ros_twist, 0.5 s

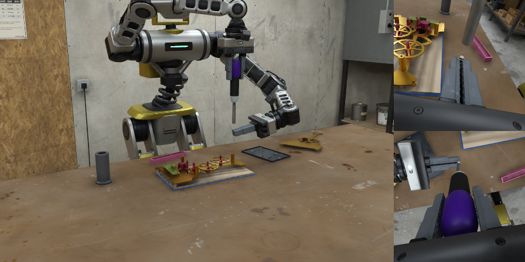R 455 34 286, -1 0 -100, 0 -100 0, 35. L 456 45 95, -17 -96 -21, -98 17 0, 2. Base. Camera 1568 -702 450, -85 46 -25, 47 88 -1

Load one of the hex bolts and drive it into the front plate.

right_twist: {linear: {x: 0.001, y: 0.000, z: -0.036}, angular: {x: 0.00, y: 0.00, z: 0.00}}
right_gripper: {position: 0.025}
left_twist: {linear: {x: 0.000, y: 0.000, z: 0.000}, angular: {x: 0.00, y: 0.00, z: 0.00}}
left_gripper: {position: 0.005}
cmd_vel: {linear: {x: 0.000, y: 0.000}, angular: {z: 0.000}}
